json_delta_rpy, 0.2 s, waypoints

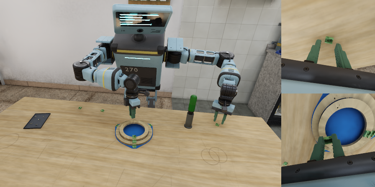R 482 16 86, 1 1 -100, 85 53 1, 19. L 388 537 35, 1 0 -100, -50 -86 0, 34. Base. Camera 1271 146 656, -88 -9 -47, -12 99 2

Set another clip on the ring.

{"right": {"position": {"x": 3.7, "y": 45.3, "z": -2.6}, "rotation": {"roll": 0.3, "pitch": -0.4, "yaw": 4.8}, "grip": 0.00}, "left": {"position": {"x": -0.1, "y": 0.0, "z": -0.1}}, "base": {"forward": -0.1, "left": -0.1, "turn_left": 0.0}}
